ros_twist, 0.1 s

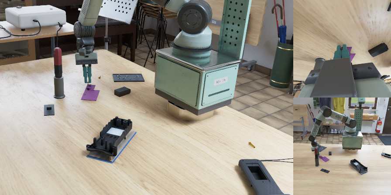R 234 -417 799, 7 23 -97, -88 47 5, 6. Camera 1019 914 1405, -59 -70 -40, -78 63 6

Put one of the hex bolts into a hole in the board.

twist: {linear: {x: -0.004, y: 0.004, z: -0.003}, angular: {x: 0.00, y: 0.00, z: 0.00}}
gripper: {position: 0.000}
